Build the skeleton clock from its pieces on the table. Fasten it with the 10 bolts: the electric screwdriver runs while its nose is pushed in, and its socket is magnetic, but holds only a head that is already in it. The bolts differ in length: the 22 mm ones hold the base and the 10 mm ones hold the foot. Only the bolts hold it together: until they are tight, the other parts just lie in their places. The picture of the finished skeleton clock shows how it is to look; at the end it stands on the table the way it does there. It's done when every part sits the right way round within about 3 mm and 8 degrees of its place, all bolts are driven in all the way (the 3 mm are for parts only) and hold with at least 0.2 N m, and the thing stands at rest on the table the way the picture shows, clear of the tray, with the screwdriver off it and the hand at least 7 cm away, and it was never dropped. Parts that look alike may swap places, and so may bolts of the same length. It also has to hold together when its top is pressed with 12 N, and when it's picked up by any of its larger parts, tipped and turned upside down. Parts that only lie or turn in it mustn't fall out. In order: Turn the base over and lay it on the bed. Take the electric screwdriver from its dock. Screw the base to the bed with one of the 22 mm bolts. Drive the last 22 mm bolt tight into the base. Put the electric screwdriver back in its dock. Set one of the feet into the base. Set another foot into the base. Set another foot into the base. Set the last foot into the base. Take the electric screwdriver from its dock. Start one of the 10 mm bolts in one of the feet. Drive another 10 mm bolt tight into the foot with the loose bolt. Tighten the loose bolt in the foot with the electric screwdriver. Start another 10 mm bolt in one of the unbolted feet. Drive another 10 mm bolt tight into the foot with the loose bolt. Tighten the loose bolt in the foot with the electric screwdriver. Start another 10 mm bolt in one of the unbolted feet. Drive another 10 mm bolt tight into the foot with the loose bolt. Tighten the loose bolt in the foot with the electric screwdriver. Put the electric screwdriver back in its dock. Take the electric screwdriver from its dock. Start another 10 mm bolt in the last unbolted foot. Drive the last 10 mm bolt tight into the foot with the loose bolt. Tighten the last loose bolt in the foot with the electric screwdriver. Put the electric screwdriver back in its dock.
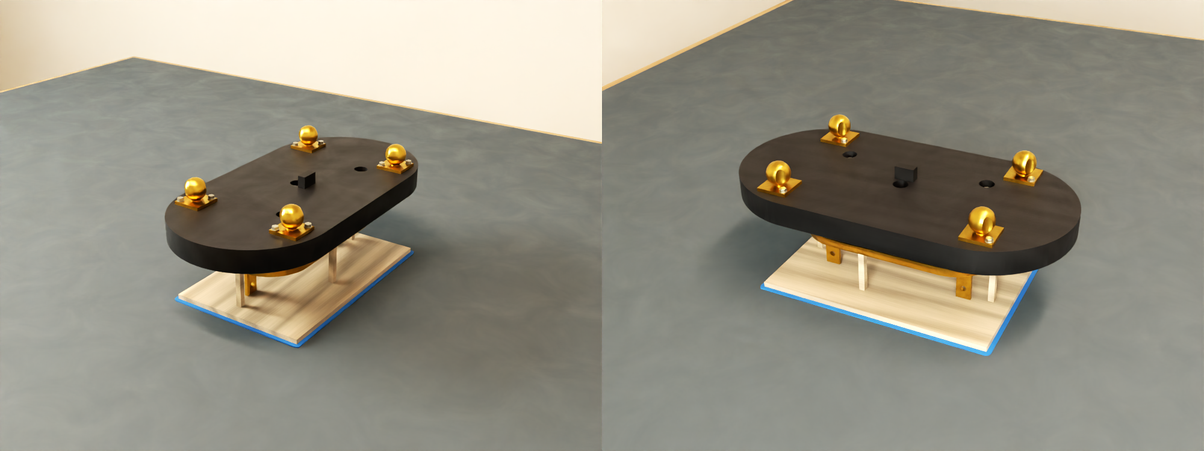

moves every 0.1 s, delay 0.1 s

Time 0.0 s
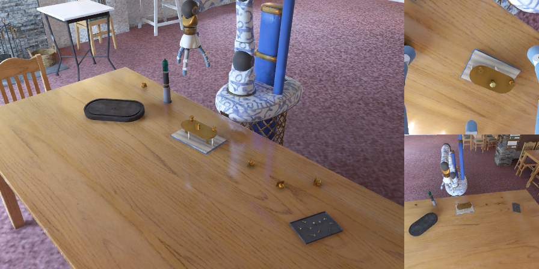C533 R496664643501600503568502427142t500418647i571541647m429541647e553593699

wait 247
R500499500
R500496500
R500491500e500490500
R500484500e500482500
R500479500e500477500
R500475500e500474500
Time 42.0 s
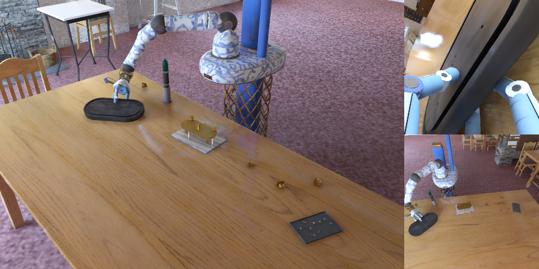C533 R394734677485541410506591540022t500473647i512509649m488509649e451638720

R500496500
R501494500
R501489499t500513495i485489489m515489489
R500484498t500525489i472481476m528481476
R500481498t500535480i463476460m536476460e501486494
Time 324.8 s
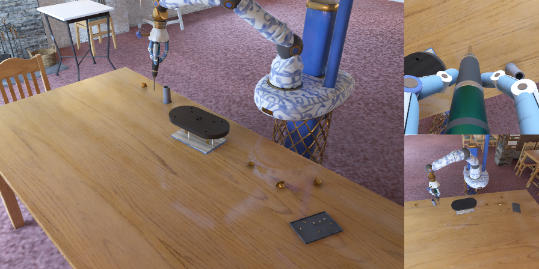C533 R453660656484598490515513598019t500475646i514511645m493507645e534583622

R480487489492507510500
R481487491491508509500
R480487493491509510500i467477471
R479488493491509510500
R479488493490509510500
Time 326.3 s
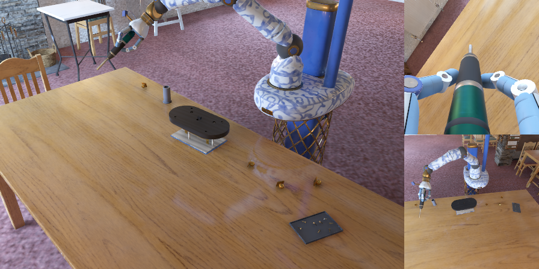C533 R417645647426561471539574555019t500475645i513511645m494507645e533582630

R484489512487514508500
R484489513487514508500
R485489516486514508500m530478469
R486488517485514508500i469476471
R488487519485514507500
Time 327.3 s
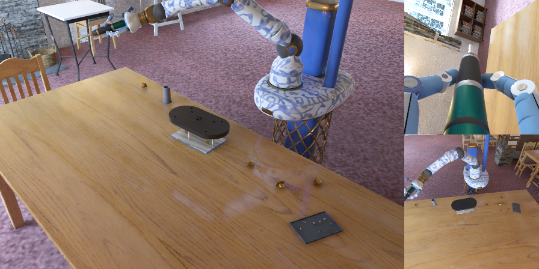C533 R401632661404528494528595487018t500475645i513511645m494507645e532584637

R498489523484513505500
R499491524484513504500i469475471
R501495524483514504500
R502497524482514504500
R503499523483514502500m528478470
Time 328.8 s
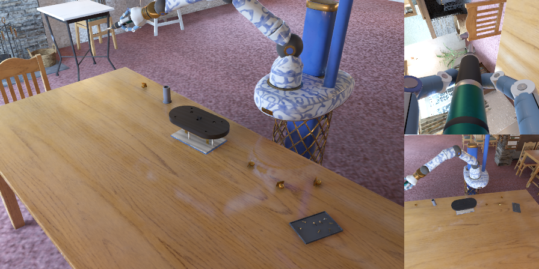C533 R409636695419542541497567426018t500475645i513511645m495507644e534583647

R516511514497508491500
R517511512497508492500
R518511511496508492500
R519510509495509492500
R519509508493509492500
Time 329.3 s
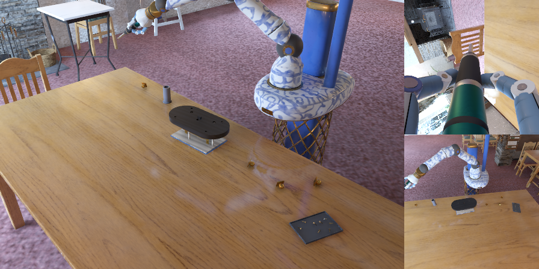C533 R419643703435558549496562422018t500475645i513511645m495507644e536582651

R520508504491510493500t500531482i470474471
R521507502489511493500
R521507500489511494500
R520507499489511494500m526478472
R519508497489511494500
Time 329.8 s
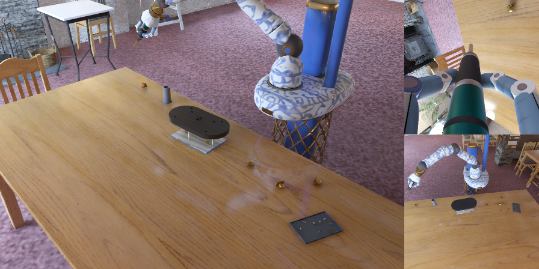C533 R431648704453574548487548413018t500475645i513511645m495507644e538581654

R519510493489511493500
R519510491488510493500
R519509491488509494500
R520510490489508494500
R519511488489508493500
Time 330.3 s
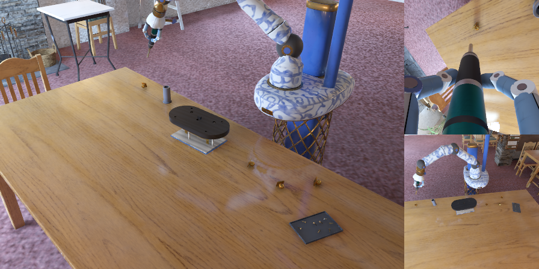C533 R441653700471588538474531408018t500475645i513511645m495506644e538581656

R518512487489509493500m525478473
R517512486489508493500
R517512484489507493500t500531483
R516513484489506494500
R515514484489506494500
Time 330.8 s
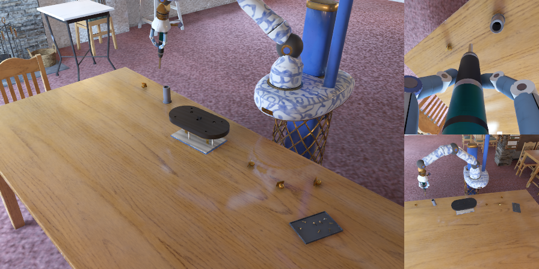C533 R451659691487597521463515408017t500474646i513511645m495506644e539582658

R515514484490506493500
R514514485491505493500i471474472
R512513487491505495500m525479474
R509509491493504496500
R506504495496502497500t500531482
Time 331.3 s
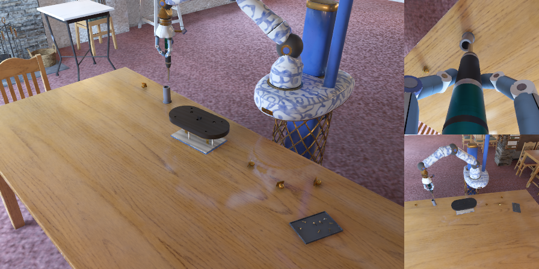C533 R458666683499600503454503411017t500474646i512511645m495506644e538584661

R503501497
hold
Rm524479474
hold
Ri472473472m524479475
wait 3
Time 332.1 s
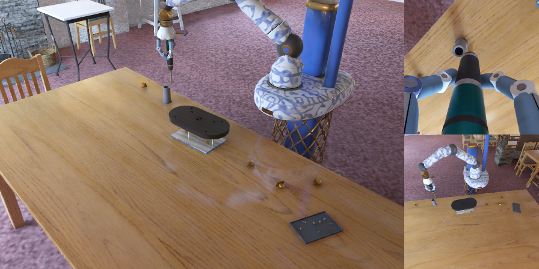C533 R460668681502600500453501412017t500474646i512510645m495506644e538584661

hold
hold
hold
hold
Rm523479476
Rt500532482
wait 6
Ri473472472m523479477
hold
hold
hold
Rm522480477
R498499502
R496500505
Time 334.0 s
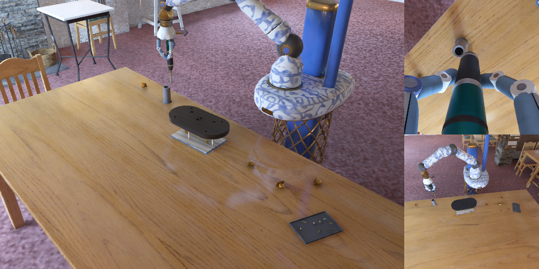C533 R460668681502600500453501412017t500474646i513510645m495506644e538584661

R492502509
R488502513501500500500m522480478
R488507513
R489511511501500501500
R494517507m521480478
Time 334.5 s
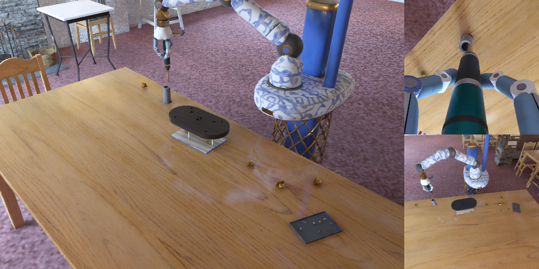C533 R455670686502600500453501412017t500474646i513510645m495506644e533592664

R498522502
R499525500
R499528499i473472472
R499527500m521480479
R500525501t500532481
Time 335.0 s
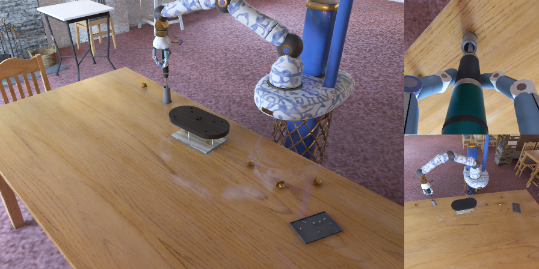C533 R453683688501600501453501412017t500474646i513510645m495506644e530598665

R500520501
R501515500
R501510499
R501508499
R500506500m520480479
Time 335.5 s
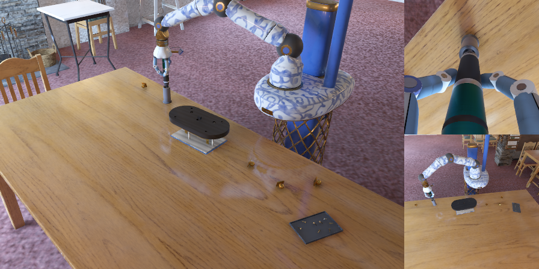C533 R453694688501600501453501412017t500474646i513510645m495506644e528603666

R500505501i474471472
R500503501m520480480
R500501500
hold
hold
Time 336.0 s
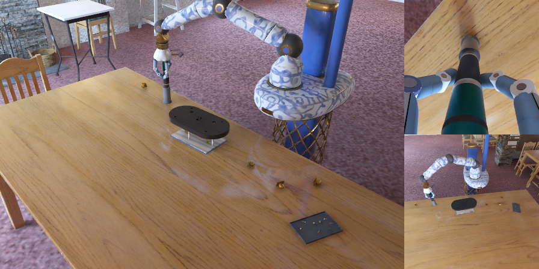C533 R453697689501600501453501412017t500474646i513510645m495505644e528604667

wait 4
R501500500t500521490i480483484m513489489
Rt500504499i497496499m502498499
Rt500499500i501500500m499500500
Rt500499500i502500500m499500500
Rt500499499i502500499m499500499
Rt500498499i502500499m499501499
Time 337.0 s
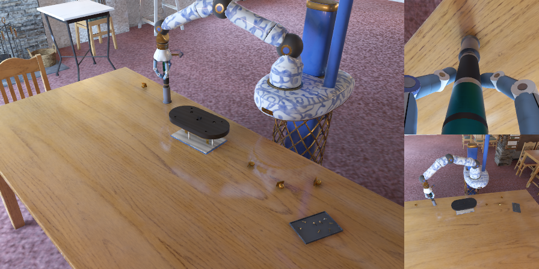C533 R453697689501600501453501412022t500471646i514511646m493507645e528604667

Rt500493500i511504500m489505500
Rt500485501i519508501m477512501
Rt500484501i520509501m474513502
Rt500490500i513506501
Rt500498500
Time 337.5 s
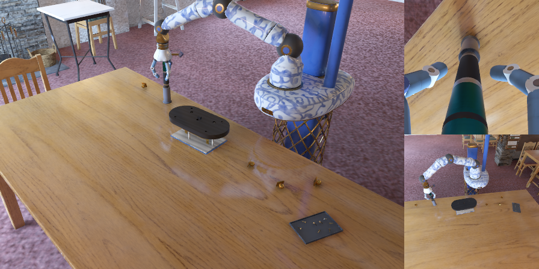C533 R453697689501600501453501412061t500456647i532519646m471517646e528604667

Rt500502500
Rt500504500
Rt500504500
hold
hold
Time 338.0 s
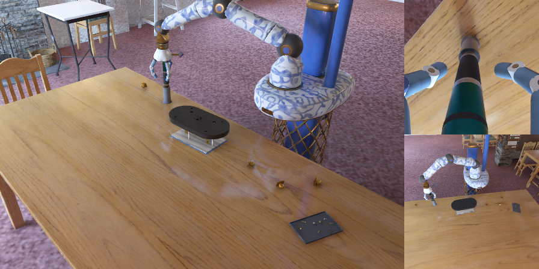C533 R453697689501600501453501412066t500459646i535520646m465521646e528604667

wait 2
R500499499
R500496499
R500489500
R500479500
R500469500
R500461500
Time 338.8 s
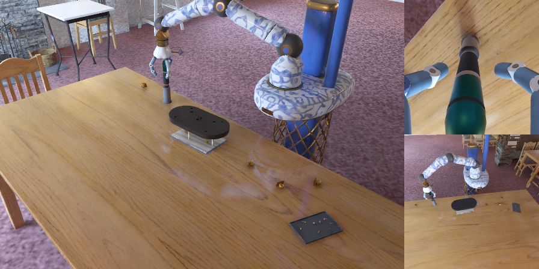C533 R453692688501600501453501412065t500459646i535520646m465521646e529602666

R500456500
R500454500
R500459500
R500471500
R500483500
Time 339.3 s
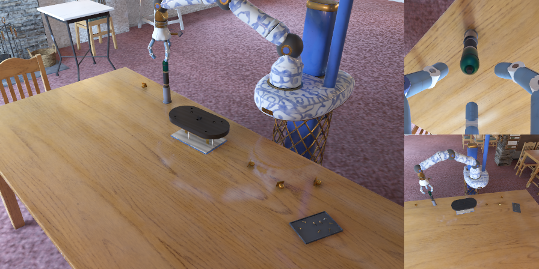C533 R453669688501600501453501412066t500459646i535520646m465521646e532594664

R500493500
hold
hold
hold
hold
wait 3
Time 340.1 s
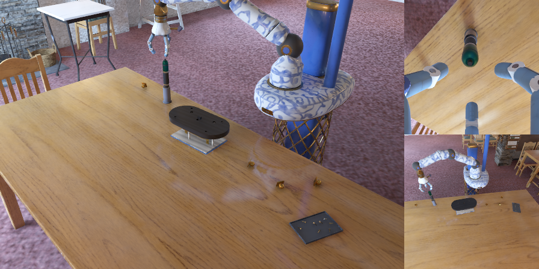C533 R453665689501600501453501412066t500459646i535520646m465521646e532594664

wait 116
R501499499
R502497497500499500500
R505497490500497500500
R509500482500495500500
R514504473500492500500t500502500i497498500m503498500
R517507466500490500500t500506499i493496499m507495499
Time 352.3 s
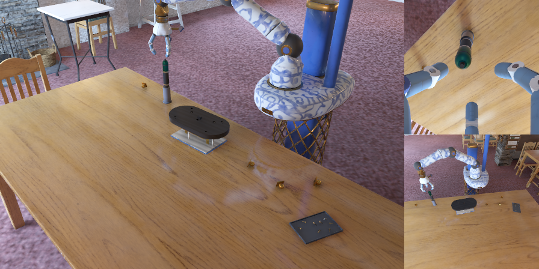C533 R455664684501600501457501410066t500459646i535520646m465521646e535588662

R520510462500488499500t500508499i490494498m510494498
R521512460500487499500t500500501i501500500m499500500
R522513459500487499500t500498501i504502501
R523513459500488499500t500499500i503502501m496502501
R523512458500488499500t500499500i502501501m498501501
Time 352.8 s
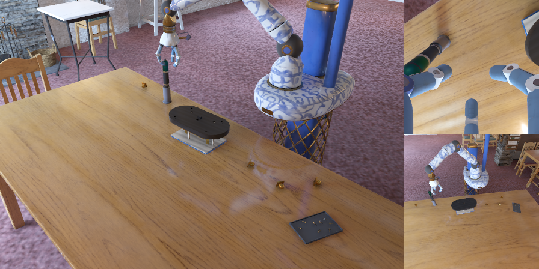C533 R467670663501600502478502402056t500463647i531518646m469518646e543576654

R524511458500488499500t500501500i500500501
R524511459499487499500i500501500
R524511461499487499500i499500500m501500500
R524511462500488499500
R525512462500488500500
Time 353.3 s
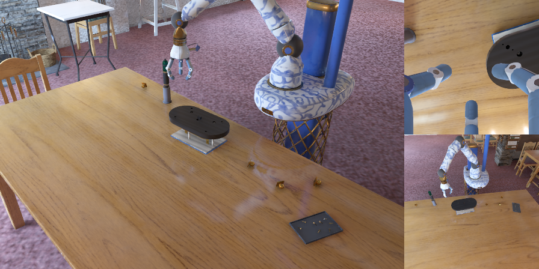C533 R482677640501600502502502400058t500463647i532519647m467519647e550568646

R526513461500487500500t500503499i497498499m503498499
R526512461500487499500t500501500i499499500m501499500
R526512462499488499500t500502499i497498499m503498499
R526512463499488499500t500505499i494496498m506496498
R527512464500488499500t500508498i490494497m510494497
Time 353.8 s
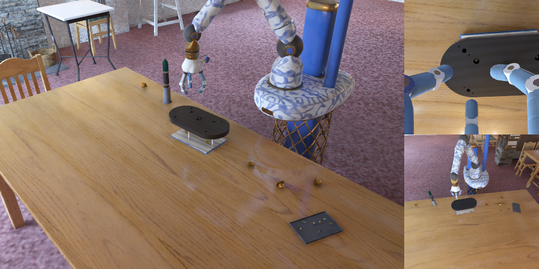C533 R497684618500600503526503404054t500465646i530518646m469518646e554565638

R527512464500488499500t500508498i490494497m510494497
R527511464500487499500t500497502i503502502m497502502
R528510464500487500500t500495502m494504503
R529511465500488500500
R529511465499488499500
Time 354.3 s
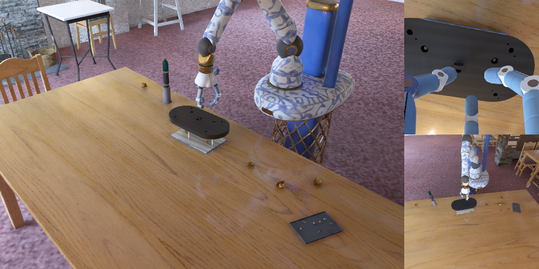C533 R513691598500600504549503413044t500468646i525515646m474515646e555564629

R529512465499487499500
R529513466500487499500
R530514466500488499500
R531513467499488500500
R532513468499488500500
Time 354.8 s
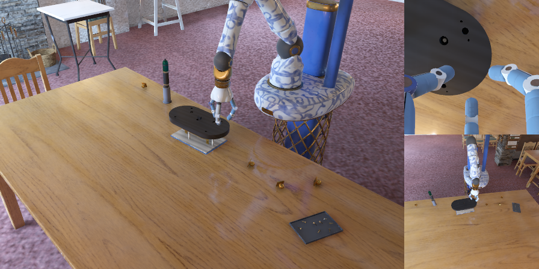C533 R531698580501600504568503427050t500467647i528516647m472517647e554566617

R532514467500488500500
R531518468500488500500
R531521469499489499500
R530523471499489499500
R529524472500489500500
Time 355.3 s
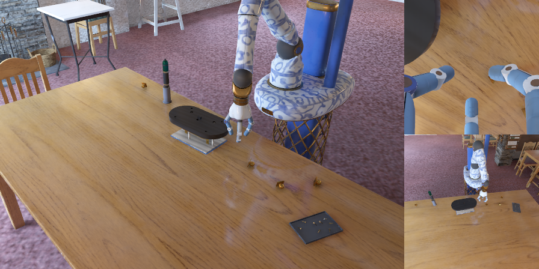C533 R549707563500600504583502445050t500467647i528516647m472517647e555571600

R526522474500490500500
R523519477499491500500
R518515483499494500500
R511509489499496500500
R505504495
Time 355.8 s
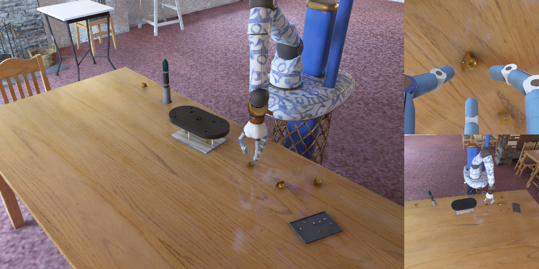C533 R563719550500600504592502460050t500467647i528516647m472517647e559580583

hold
R500500500
hold
R500500500
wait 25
R501501500t500503500i497499500m503498500
R505504501500499500500t500503499i495497498m505497498
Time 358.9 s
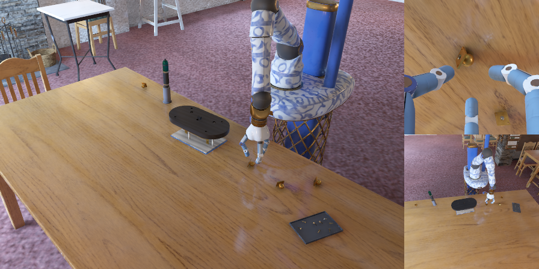C533 R564720549500600503592502462050t500467647i528516647m472517647e559581581

R508508501t500507498i491495497m509495497
R510511502500499500500t500509498i489493496m511493496
R509512502500499500500m509495497
R504511501t500506499i493496498m507496498
R500508501t500505499i495497499m505497499
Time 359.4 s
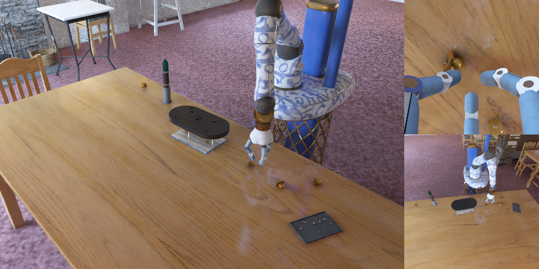C533 R568726550500600503593502463025t500477644i517510643m483510643e562584576

R498503501t500496502i507504504m493504504
R496499502i508505504
R493498503
R491498504i503502501
R490499503
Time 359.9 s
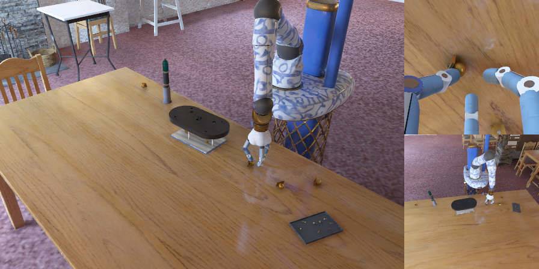C533 R566727551500600503593502463035t500475646i522513646m478513647e562585576

R489500503
R489502504
R490503504
R491504503
R491506503
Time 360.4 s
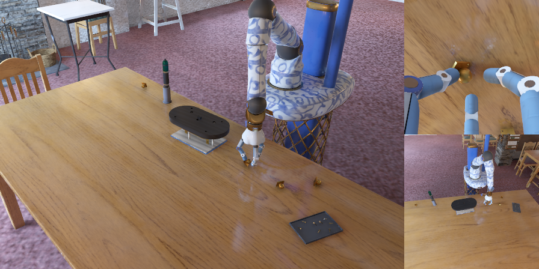C533 R560727553500600503593502463036t500474646i522513646m477513647e557586578

R492507503
R493507503500504500500t500500501
R495504502500515500500
R496502502500526500500
R497500501500534500500
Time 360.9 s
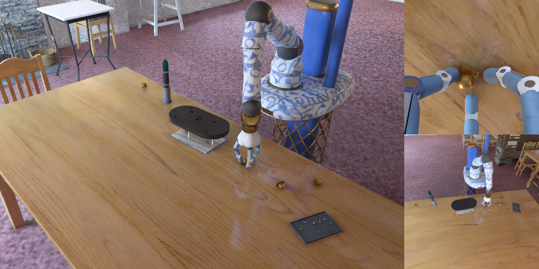C533 R556731553500600503586501449036t500473647i522513646m477513647e554589578

R498499501500538500500t500500499
R499499501500539500500
R499499501500539500500
R498499500500539500500
R498499501500536500500
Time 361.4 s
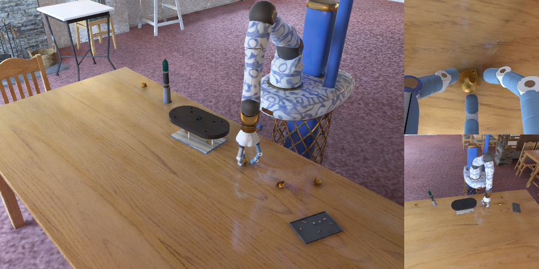C533 R552730551502600502529501404036t500474646i522513646m477513647e557588576

R498499501500529500500
R498500501500521500500
R499500500500510500500
hold
R500499500500500500500
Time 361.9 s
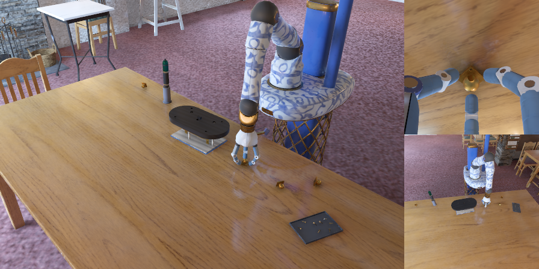C533 R549730551503600501489501401036t500474646i522513646m477513647e559588575

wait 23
R500501500
hold
hold
hold
hold
hold
hold
Rm501499500
Rt500504500i496498500m505497500
hold
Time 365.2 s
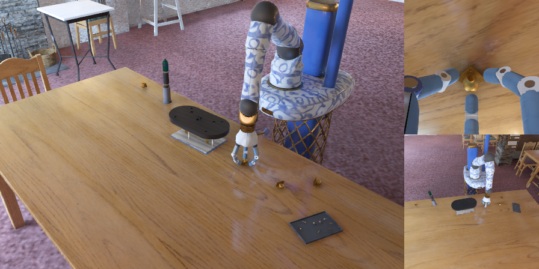C533 R549730550503600501489501401036t500474646i522513646m477513647e559588575

Rt500504500i496498500m505497500
Rt500504500i496497500m505497500
Rt500504500i496498500m505497500
Rt500504500i496497500m505497500
Rt500504500i496498500m505497499
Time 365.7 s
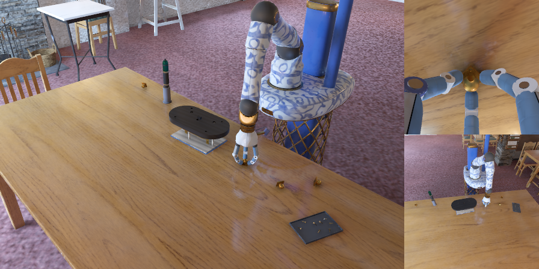C533 R549730550503600501489501401023t500480646i517510646m484509647e559588575

Rt500504500i496498500m505497499
Rt500501500i499499499m501499499
Rt500503498i495497497m505497497
Rt500506497i491494495m509495495
Rt500509496i489493494m511494494
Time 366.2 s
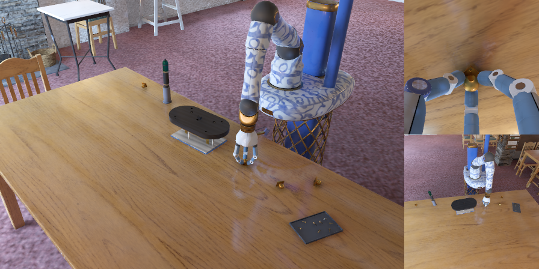C533 R549730551503600501489501401017t500482647i515509647m487507647e559588575

hold
Ri490494495
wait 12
Rm509494495
R500498500
R500495501500501500500
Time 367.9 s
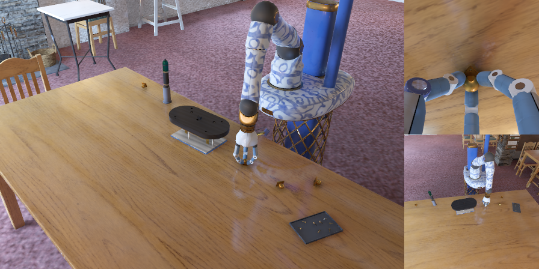C533 R549730550503600501489501401015t500483646i514508646m489507646e559588575

R497490502500505500500
R491483505500512500500
R485476509500520500500
R479471512500528500500
R474468514500535500500t500508496
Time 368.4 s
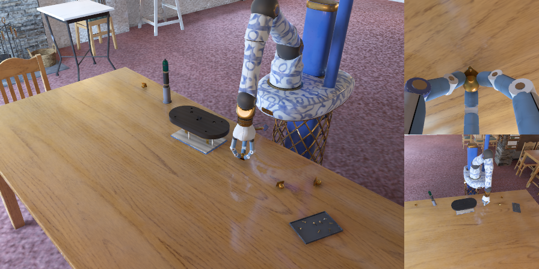C533 R545723553503600500471501404015t500483646i514508646m488506646e559582580

R472467515500538500500
R472469516500539500500
R472471516500539500500
R473476515501537501500
R474483514501536501500
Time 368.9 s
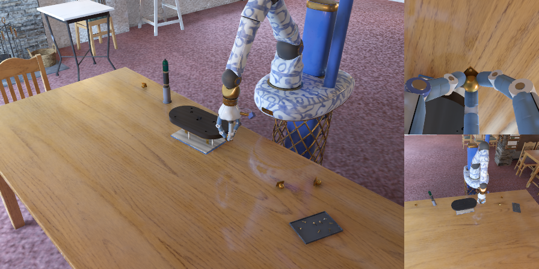C533 R526705564502600498415501448015t500483646i514508646m488506646e562571592

R473489513500537501500
R472493514500537501500m509495495
R473497514500536501500
R475501513499534501500
R479503511499528501500
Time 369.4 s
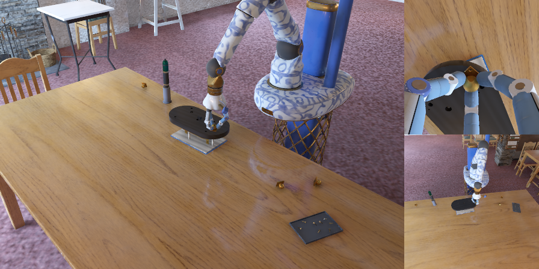C533 R510700575500600497401500516015t500483646i514508646m488507646e562571593

R485504508500519500500
R492505505500511500500
R497504501
R500503500500501501500
hold
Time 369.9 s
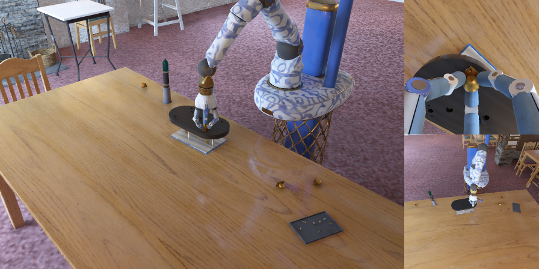C533 R503702581498600497412500547015t500483646i514508646m488507646e558574591

hold
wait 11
Ri490493494
hold
hold
Rm509495496
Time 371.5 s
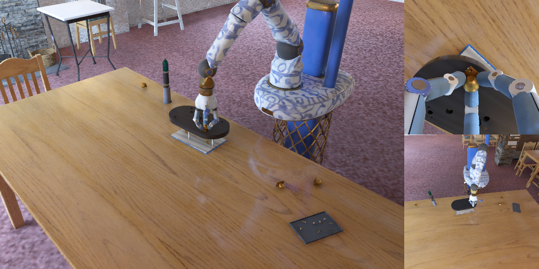C533 R503702581498600497412500548015t500483646i514508646m488507646e558574591

hold
hold
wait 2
Ri490494495
hold
hold
